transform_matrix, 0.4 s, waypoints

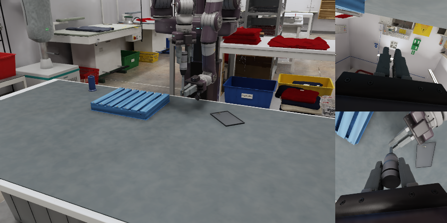R 461 93 266, -1 -1 -100, -73 69 0, 33. L 450 96 112, 96 -26 -14, 26 97 -1, 12. Base. Camera 1628 515 532, -85 -36 -38, -39 92 0
right matrix: -0.687 -0.727 -0.007 0.461 -0.727 0.687 -0.010 0.093 0.012 -0.002 -1.000 0.266; gripper: 0.033
left matrix: -0.133 0.260 0.956 0.450 0.028 0.966 -0.258 0.096 -0.991 -0.007 -0.136 0.112; gripper: 0.012
base: 0.000 0.000 0.000

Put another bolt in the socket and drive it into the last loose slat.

right matrix: -0.677 -0.736 -0.004 0.461 -0.736 0.677 -0.010 0.089 0.010 -0.003 -1.000 0.281; gripper: 0.000
left matrix: -0.149 0.255 0.955 0.437 0.016 0.967 -0.256 0.102 -0.989 -0.023 -0.148 0.112
